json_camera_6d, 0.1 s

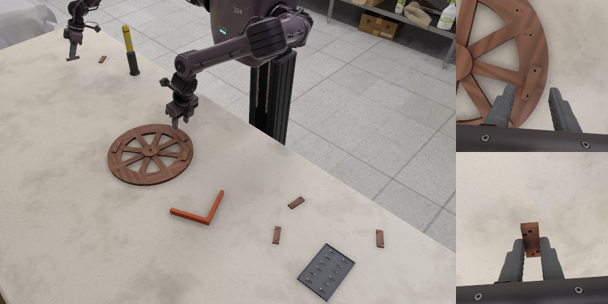R -692 -427 1691, -32 83 47, 42 56 -72, 18. L -172 -105 1379, -16 55 82, 69 -53 49, 41. Base. Camera 1739, -1 -71 -70
{"right": {"position": [-0.692, -0.427, 1.691], "rotation": [0.853, 0.032, 0.521, 0.416, 0.561, -0.715], "gripper": 0.018}, "left": {"position": [-0.172, -0.105, 1.379], "rotation": [-0.703, -0.645, 0.299, 0.693, -0.526, 0.494], "gripper": 0.041}, "base": [0.000, 0.000, 0.000]}

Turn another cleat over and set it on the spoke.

{"right": {"position": [-0.669, -0.444, 1.646], "rotation": [0.879, 0.045, 0.475, 0.392, 0.500, -0.773], "gripper": 0.000}, "left": {"position": [-0.169, -0.119, 1.359], "rotation": [-0.763, -0.645, 0.028, 0.570, -0.653, 0.497], "gripper": 0.076}, "base": [0.000, 0.000, 0.000]}
